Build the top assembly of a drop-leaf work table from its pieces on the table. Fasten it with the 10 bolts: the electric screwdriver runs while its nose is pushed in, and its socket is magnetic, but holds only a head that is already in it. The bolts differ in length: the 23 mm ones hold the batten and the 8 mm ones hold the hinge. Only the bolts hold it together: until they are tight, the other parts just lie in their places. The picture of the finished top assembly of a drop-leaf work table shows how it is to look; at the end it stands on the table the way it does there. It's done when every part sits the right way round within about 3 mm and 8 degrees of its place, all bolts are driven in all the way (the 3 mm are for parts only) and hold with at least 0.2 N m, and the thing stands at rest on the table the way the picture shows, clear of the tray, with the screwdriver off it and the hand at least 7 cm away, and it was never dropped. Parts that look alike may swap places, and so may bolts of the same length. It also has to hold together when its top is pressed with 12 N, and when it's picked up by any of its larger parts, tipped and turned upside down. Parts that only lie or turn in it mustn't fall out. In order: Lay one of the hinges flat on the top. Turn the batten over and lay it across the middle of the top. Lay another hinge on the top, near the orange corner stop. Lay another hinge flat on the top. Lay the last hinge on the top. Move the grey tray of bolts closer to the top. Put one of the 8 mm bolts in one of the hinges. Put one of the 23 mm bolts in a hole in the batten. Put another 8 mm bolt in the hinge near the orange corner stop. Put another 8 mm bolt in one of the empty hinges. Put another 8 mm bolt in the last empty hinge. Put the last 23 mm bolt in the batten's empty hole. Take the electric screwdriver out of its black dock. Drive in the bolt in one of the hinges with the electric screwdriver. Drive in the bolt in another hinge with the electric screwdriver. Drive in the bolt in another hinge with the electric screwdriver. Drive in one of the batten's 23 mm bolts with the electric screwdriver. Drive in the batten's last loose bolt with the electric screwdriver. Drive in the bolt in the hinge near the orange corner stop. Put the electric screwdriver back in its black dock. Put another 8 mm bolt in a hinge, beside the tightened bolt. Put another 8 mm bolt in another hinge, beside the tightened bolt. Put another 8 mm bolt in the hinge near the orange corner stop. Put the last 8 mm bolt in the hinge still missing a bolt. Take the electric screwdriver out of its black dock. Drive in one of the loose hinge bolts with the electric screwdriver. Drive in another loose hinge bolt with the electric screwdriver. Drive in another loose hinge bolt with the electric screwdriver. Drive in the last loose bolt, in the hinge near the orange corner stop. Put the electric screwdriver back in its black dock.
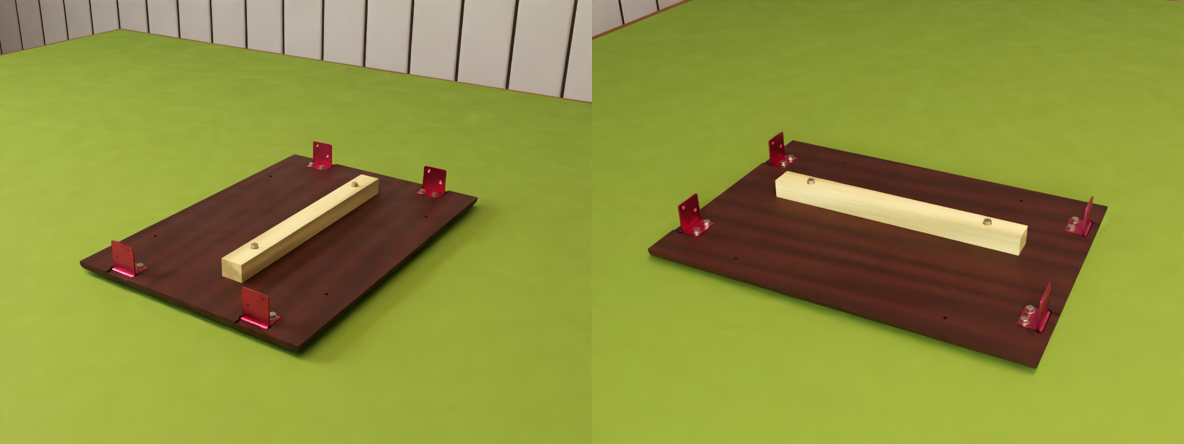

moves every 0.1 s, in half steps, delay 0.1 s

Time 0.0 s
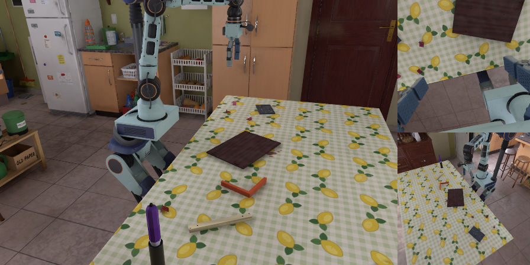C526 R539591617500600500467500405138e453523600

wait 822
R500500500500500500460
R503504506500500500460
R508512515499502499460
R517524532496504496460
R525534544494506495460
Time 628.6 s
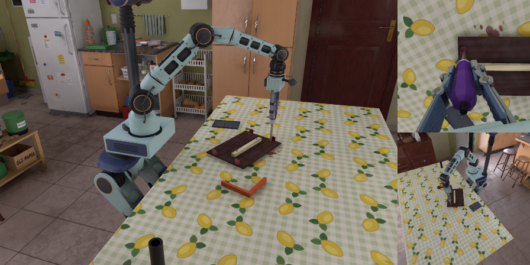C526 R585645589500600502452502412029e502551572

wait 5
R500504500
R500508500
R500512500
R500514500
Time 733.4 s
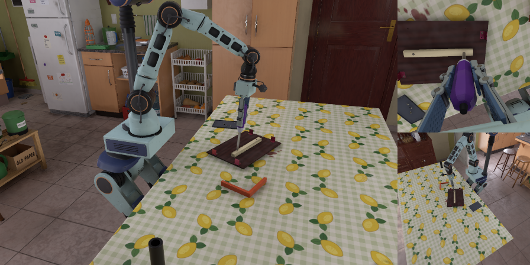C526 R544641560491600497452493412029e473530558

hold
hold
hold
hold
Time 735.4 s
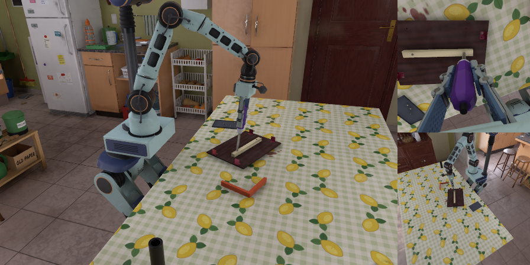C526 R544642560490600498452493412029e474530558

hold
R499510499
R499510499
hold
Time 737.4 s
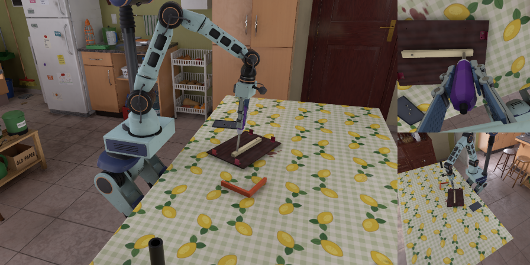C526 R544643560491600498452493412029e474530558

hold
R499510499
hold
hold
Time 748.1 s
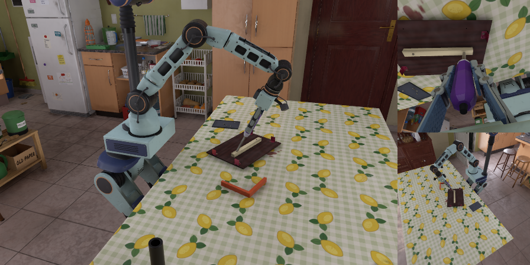C526 R553644550466592521453503412029e497546546

R494468492497500494500
R482456478492500485500
R467456462487502469500
R454466447481502456500
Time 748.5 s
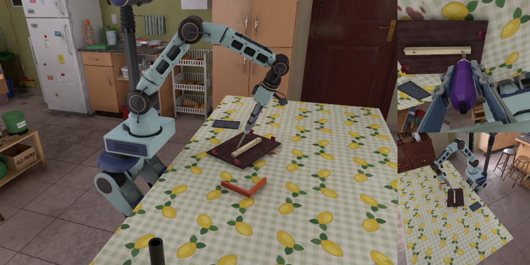C526 R552638548471594519453503412029e491541547

R449486446481502456500
R460510455484502467500
R479526470491502481500
R490526488495500493500
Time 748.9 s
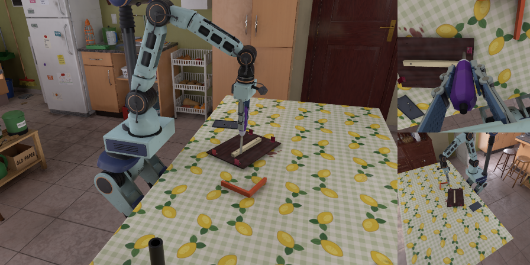C526 R542636538502600506452506412029e464527551

R497516497
R501506501
hold
hold
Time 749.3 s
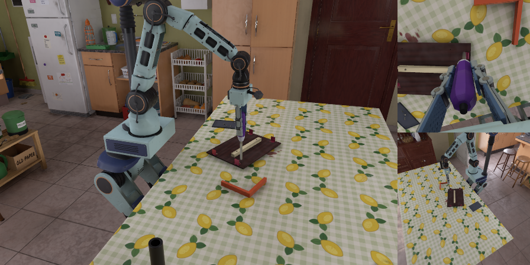C526 R541640536505600504453506412029e463526551

hold
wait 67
R500504506496500502500
R499510513493500505500
R501514517490500507500
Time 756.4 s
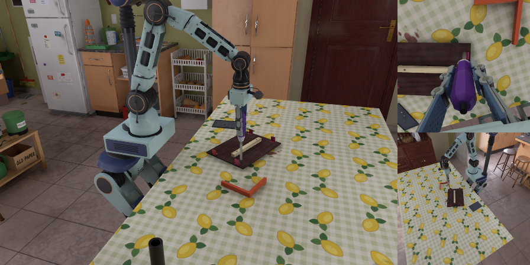C526 R541640536504600503453504412029e464526551

R501514517490500507500
R500510511
R499502504499500501500
R500498500
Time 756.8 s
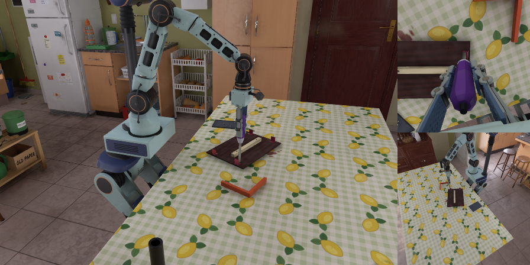C526 R541644540499600497453497412029e467527553

hold
R500498500
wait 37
R501502499
R501504499
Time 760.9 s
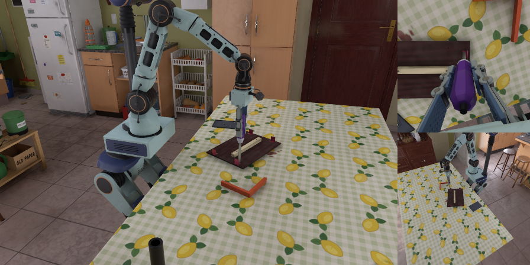C526 R541644540499600497453497412029e467527553

R501504499
R501502499
R500502500
hold
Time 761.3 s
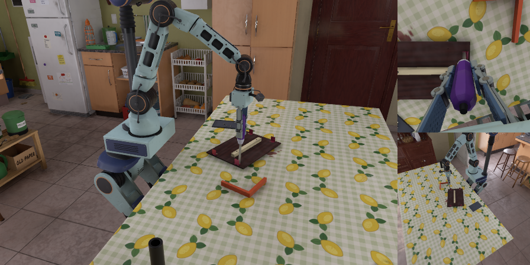C526 R541645539499600497453497412029e468528552

R500500500
hold
hold
hold
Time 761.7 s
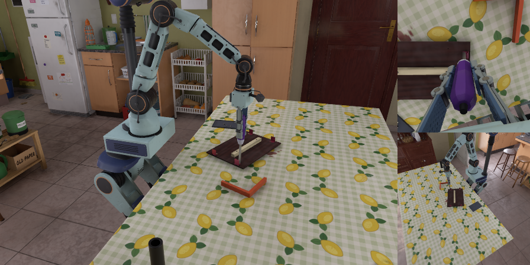C526 R542645539499600497453497412029e468528552

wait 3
R500502500
R500508500
R500514500
hold
R499510499
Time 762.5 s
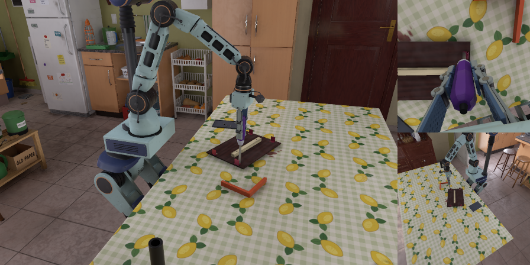C526 R542646539499600497452497412029e469528552

hold
hold
R500508500
R500510500
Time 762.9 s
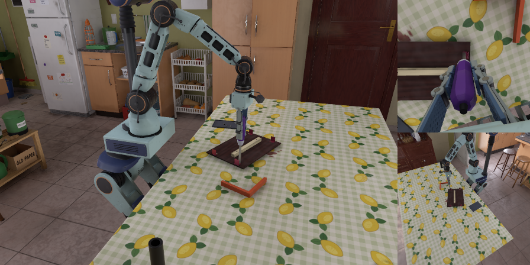C526 R541646539499600497453497412029e469528552

hold
hold
hold
hold
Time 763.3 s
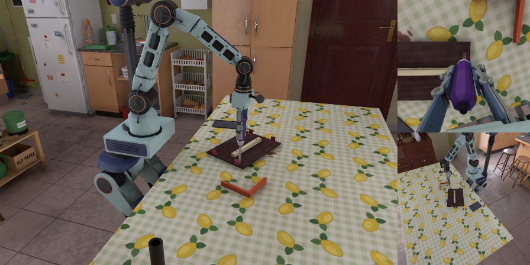C526 R542646539499600497453497412029e469528552

hold
hold
R500510500
hold
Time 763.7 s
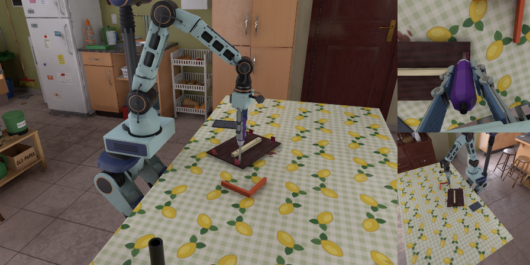C526 R542646539499600497453497412029e469528552

hold
hold
hold
hold
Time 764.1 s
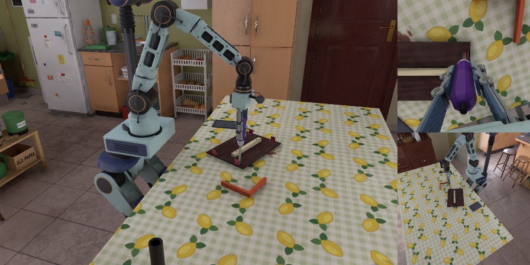C526 R542647539499600497453497412029e470528552

hold
R500510500
hold
hold
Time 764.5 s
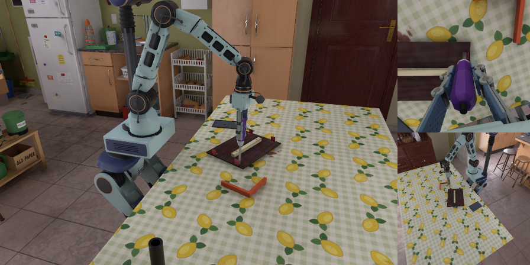C526 R542647539499600497453497412029e470528552

hold
hold
hold
hold
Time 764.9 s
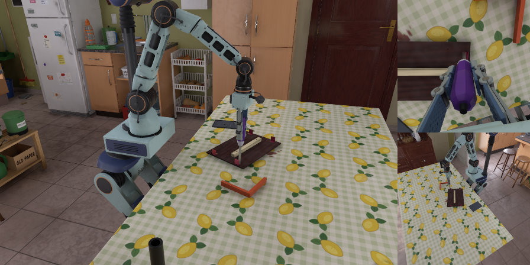C526 R542647539499600497453497412029e470528552

hold
hold
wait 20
R500502500
R500496500
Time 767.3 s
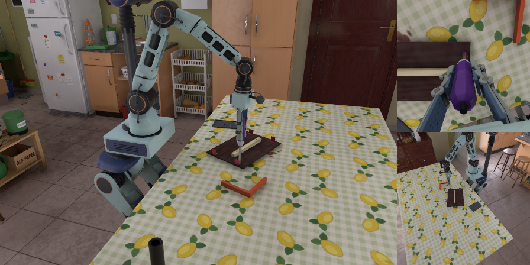C526 R542647539499600497453497412029e470528552

R506498505494500503500
R512502514490500507500
R519504520485500513500
R524504524481500515500
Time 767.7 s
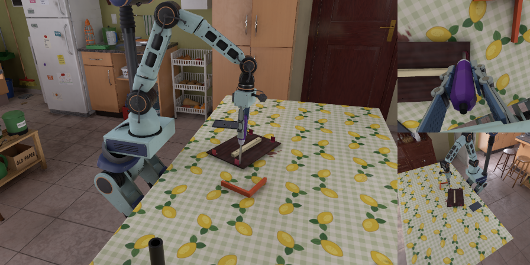C526 R543646541494599492453490412029e472529553

R525504526479500516500
R525506526481500515500
R522506523484500515500
R521506522484500515500
